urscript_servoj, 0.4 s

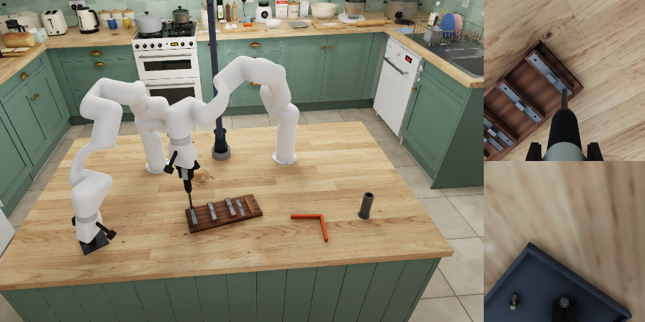R joints 1 30 -19 114 -5 38 -83, 557 -516 30, -7 -21 -98, 95 -32 0, 2. L joints 57 23 -7 86 3 71 21, 427 -130 231, 0 0 -100, -49 -87 0, 34. Camera 1444 44 1028, -80 4 -60, 7 100 -3
servoj([0.0261, 0.5245, -0.3367, 1.9962, -0.0929, 0.6588, -1.4443]) # right
rq_move(249) # right
servoj([0.9991, 0.4052, -0.1268, 1.5023, 0.0522, 1.2360, 0.3585]) # left
rq_move(157) # left

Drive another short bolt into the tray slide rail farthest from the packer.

servoj([0.0649, 0.4875, -0.3760, 1.9978, -0.0792, 0.6984, -1.4600]) # right
rq_move(255) # right
servoj([1.0012, 0.4093, -0.1278, 1.5088, 0.0476, 1.2299, 0.3607]) # left
rq_move(255) # left
